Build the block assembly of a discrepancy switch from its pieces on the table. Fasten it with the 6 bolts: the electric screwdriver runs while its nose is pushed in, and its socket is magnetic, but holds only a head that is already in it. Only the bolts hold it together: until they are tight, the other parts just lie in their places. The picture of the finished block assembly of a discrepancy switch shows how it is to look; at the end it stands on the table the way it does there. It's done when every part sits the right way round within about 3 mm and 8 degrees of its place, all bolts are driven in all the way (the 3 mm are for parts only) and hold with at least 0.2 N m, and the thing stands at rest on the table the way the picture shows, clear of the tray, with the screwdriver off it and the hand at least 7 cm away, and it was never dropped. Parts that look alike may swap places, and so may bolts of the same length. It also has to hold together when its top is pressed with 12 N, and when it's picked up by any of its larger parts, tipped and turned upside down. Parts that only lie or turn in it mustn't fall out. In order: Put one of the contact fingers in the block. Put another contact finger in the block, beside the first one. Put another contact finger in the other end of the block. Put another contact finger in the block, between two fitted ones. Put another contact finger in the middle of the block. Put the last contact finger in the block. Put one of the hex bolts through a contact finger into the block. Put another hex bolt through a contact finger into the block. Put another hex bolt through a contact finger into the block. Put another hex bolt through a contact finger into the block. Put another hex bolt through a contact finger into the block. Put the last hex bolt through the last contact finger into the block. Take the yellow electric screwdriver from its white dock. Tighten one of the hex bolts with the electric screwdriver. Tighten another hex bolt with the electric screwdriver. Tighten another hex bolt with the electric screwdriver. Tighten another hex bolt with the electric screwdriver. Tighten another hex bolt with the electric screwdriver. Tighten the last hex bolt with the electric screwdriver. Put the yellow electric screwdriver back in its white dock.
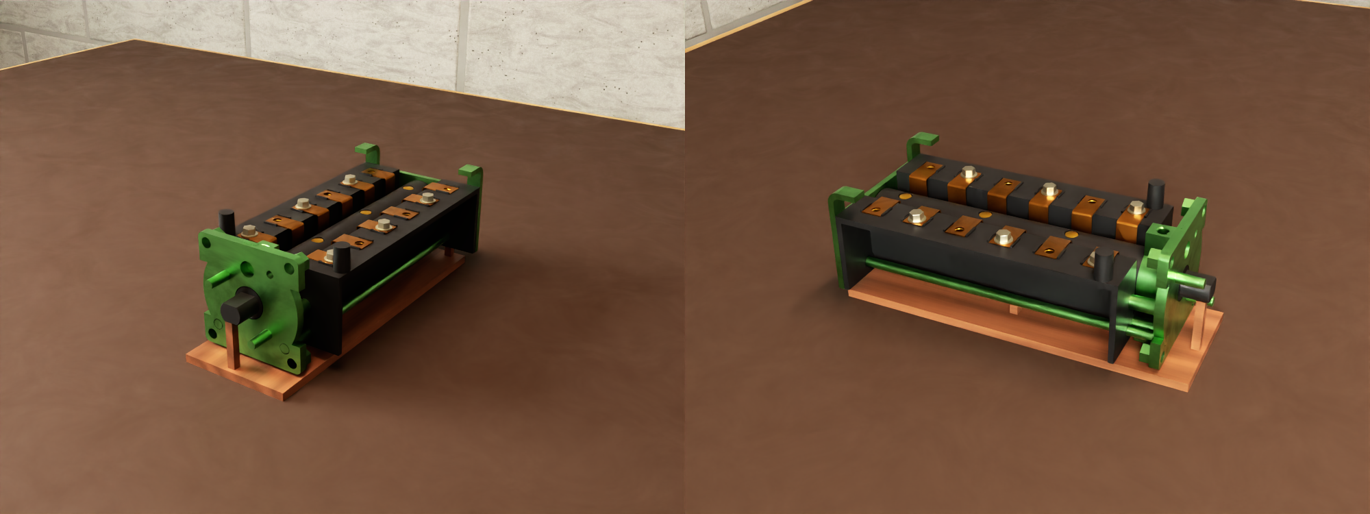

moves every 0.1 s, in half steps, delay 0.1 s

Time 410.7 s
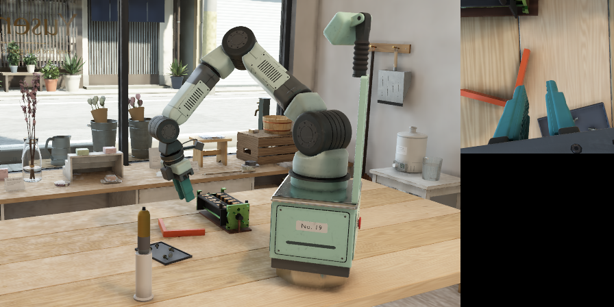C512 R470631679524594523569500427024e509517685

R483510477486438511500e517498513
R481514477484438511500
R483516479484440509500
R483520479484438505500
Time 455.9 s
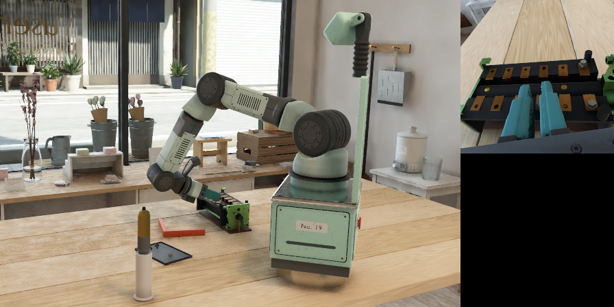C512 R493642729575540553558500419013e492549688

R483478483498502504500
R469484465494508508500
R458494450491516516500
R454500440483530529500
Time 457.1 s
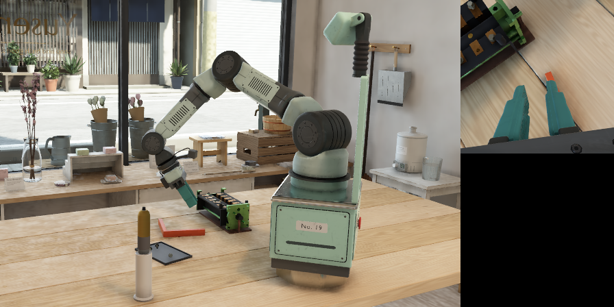C512 R474641696547588497491501400024e505531693

R479508433510548542500e534446493
R479508431512550542500
R481508431515550537500
R481506425517554531500
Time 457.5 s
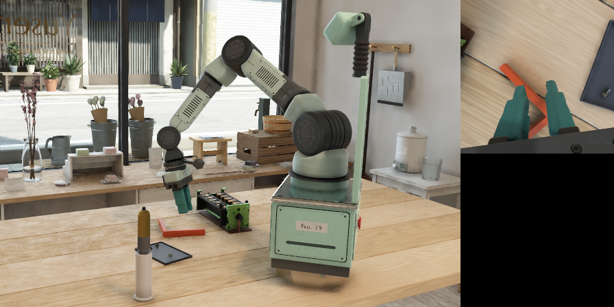C512 R469643681516598493455501411024e509519687

R481506419515556523500
R479506413511560514500
R481510413504562506500
R485518413502562502500
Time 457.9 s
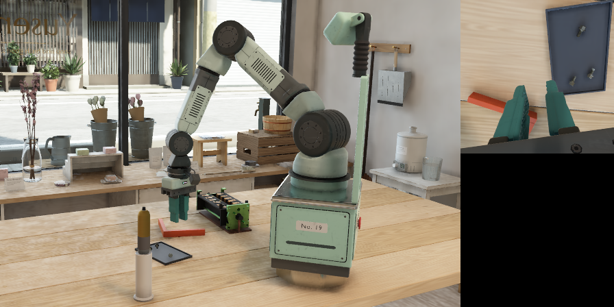C512 R464644664500600500422500437024e498512665

R489526416500556500500
R493534426500544500500
R498536438500530500500
R502534448500518500500
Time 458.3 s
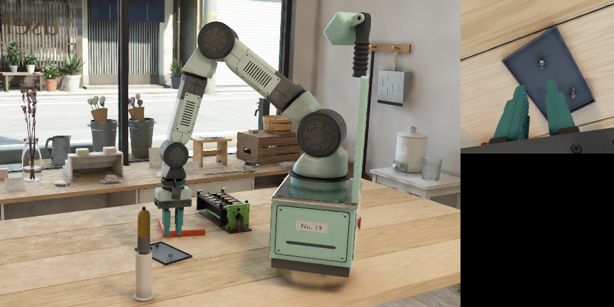C512 R462650646500600500404500470024e488515648

R503530464500508500500
R501526480
R500520492
R500510500
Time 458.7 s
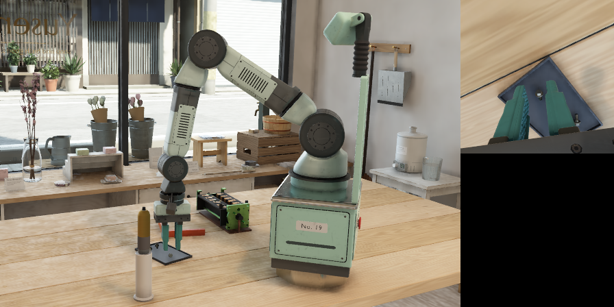C512 R463656640500600500403500476024e484520642

hold
R500500500
hold
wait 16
R500502500502500500491
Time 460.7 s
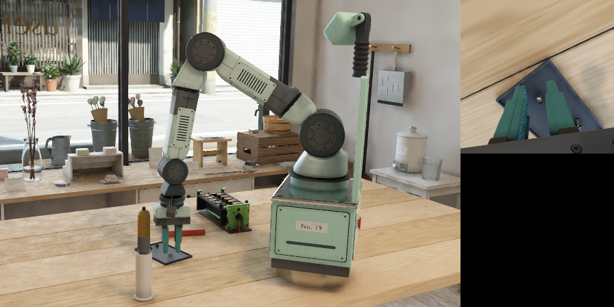C512 R463657640500600500403500476024e484520642

R502510502512500504500
R500516504522498505500
R498516502518498505500
R498514500
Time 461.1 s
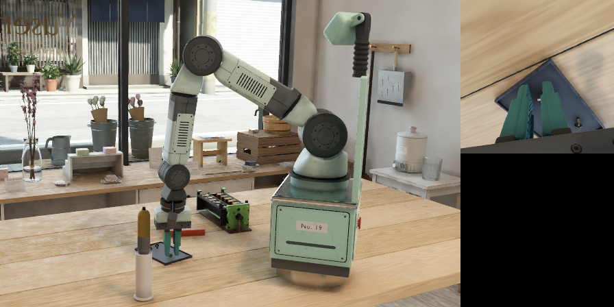C512 R463660640497599511403500475015e482522627

R502512500
R500508500
R500508500
R500506500
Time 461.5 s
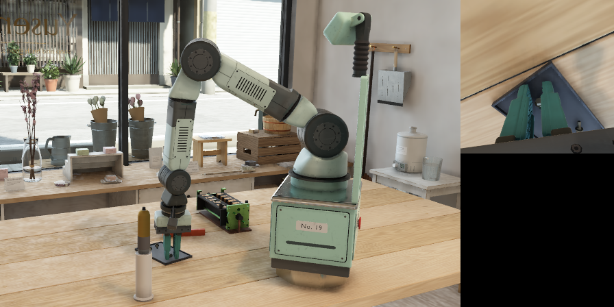C512 R463662640497599512403500475015e481524626

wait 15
R502500500
R502492500500500500509
R502482500
R502474500
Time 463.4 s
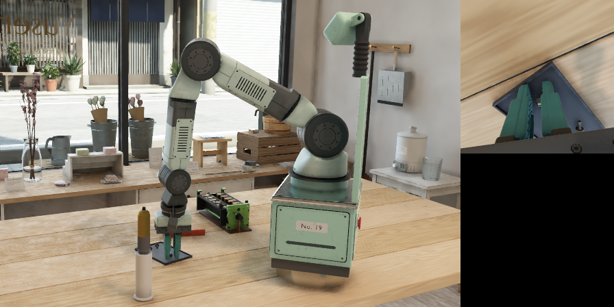C512 R463661640497599511403500475015e482522626

R500480500
hold
hold
hold
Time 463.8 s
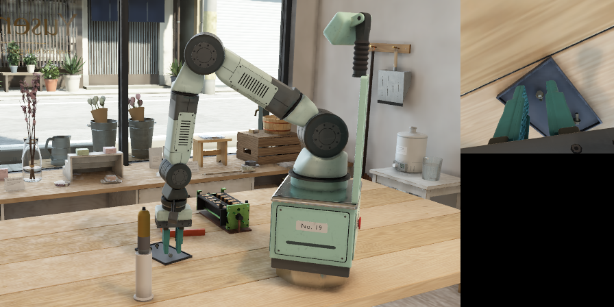C512 R463658640497599511403500475024e483520627

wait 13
R500502500498500500491
R500508500486500497500
R500514500478502493500
R500514500484502497500
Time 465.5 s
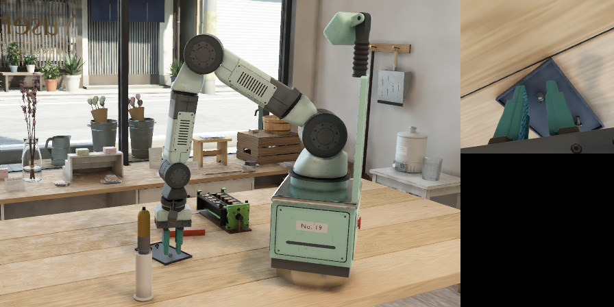C512 R463659640499600503403500476024e483521639

R500512500
R500510500498500500500
R498508502
hold
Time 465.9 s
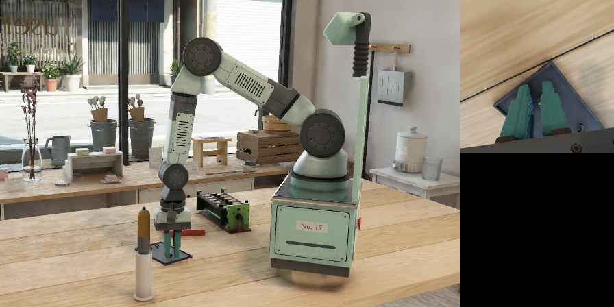C512 R463661640500600500403500476015e482523642

R500504500
hold
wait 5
R500500498
hold
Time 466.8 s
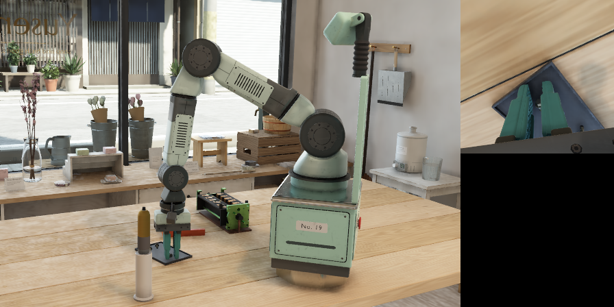C512 R463662640500600500403500476015e482524642

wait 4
R500500500500500500497
hold
hold
R500500500500500500497
